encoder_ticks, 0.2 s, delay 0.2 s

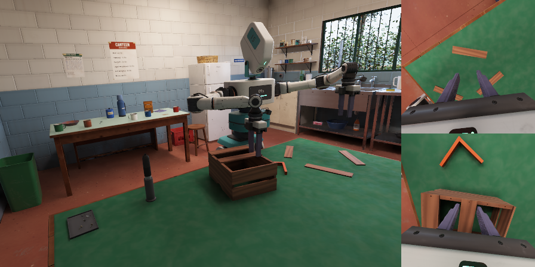R joints 89 66 -87 111 -90 92 -33, 421 -322 147, 0 0 -100, 98 -21 0, 53. L joints 99 41 -80 77 93 -107 -75, 536 275 270, 0 1 -100, 93 -37 0, 53. Torso joints 332. Base. Camera 1207 -1101 555, -83 49 -26, 52 85 -5
3058,2800,1061,3306,1029,3099,1668,53,3174,2513,1143,2921,3101,827,1199,53,332,0,0,2048

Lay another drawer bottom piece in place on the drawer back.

3087,2800,1100,3290,1096,3127,1698,58,3148,2471,1144,2932,3092,851,1127,58,332,0,0,2048
